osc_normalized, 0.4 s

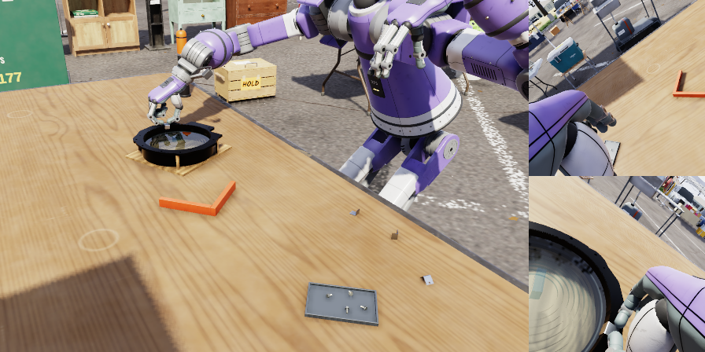R 592 -258 48, 5 0 -100, 100 -3 5, 1, tips 19 34 106, 19 57 108, 7 43 72, -10 40 64. L 351 359 328, 0 0 -100, -100 0 0, 96, tips 15 12 123, 21 -106 124, 4 -106 125, -13 -107 122. Base. Camera 1011 962 531, -47 -76 -45, -85 52 2

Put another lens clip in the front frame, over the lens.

[-0.002, -0.044, 0.005, 0.000, 0.000, 0.000, 0.87, 0.001, -0.013, 0.000, -0.003, 0.013, 0.000, 0.000, 0.000, 0.008, 0.000, 0.000, 0.000, 0.000, 0.000, 0.000, 0.000, 0.000, 0.000, -1.00, 0.000, 0.000, 0.000, 0.000, 0.000, 0.000, 0.000, 0.000, 0.000, 0.000, 0.000, 0.000, 0.000, 0.000, 0.000]
